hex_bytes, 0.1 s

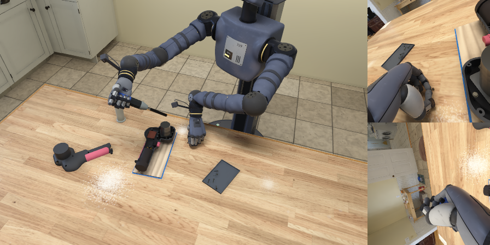R -225 648 753, 28 -29 -91, -52 75 -40, 0, tips 35 65 102, 20 39 68, 5 37 69, -9 32 67, -21 29 65. L 34 1020 890, -18 98 -8, -22 4 98, 0, tips 18 -39 106, 19 -51 108, 6 -44 74, -10 -40 66, -22 -39 59. Base. Camera 1016, 0 70 71, 100 0 0

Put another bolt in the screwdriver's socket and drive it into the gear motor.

800800800800800800FFF80080080080080080080080080080080080080080080080B7F97AF800800800FFF8008008008008008008008008008008008008088037EF800800800
